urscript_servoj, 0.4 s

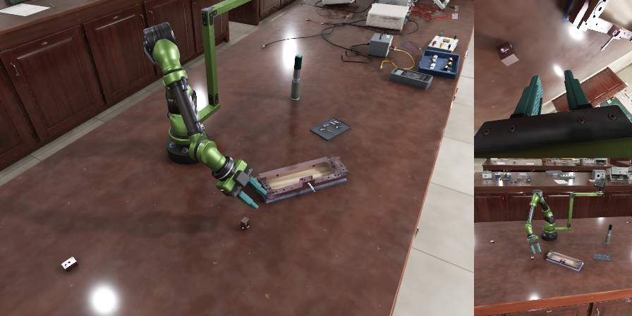R joints 65 24 27 121 47 37 -89, 395 -170 859, 60 28 -75, 4 92 38, 38. Camera 727 -774 1572, -42 65 -63, 85 53 -2
servoj([1.1326, 0.4241, 0.4767, 2.1076, 0.8152, 0.6538, -1.5466])
rq_move(153)

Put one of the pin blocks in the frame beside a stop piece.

servoj([1.0974, 0.3665, 0.4021, 2.2362, 1.1979, 0.4229, -1.9892])
